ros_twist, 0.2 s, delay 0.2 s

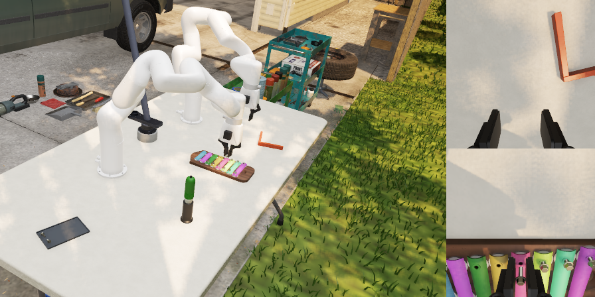R 426 51 61, 0 -7 -100, 100 4 0, 11. L 390 301 150, 0 0 -100, 100 4 0, 45. Camera 1058 -1475 1010, -35 80 -49, 88 46 12

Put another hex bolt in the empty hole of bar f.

right_twist: {linear: {x: 0.001, y: 0.001, z: -0.007}, angular: {x: 0.00, y: 0.02, z: 0.00}}
right_gripper: {position: 0.007}
left_twist: {linear: {x: 0.000, y: 0.000, z: 0.000}, angular: {x: 0.00, y: 0.00, z: 0.00}}
left_gripper: {position: 0.045}
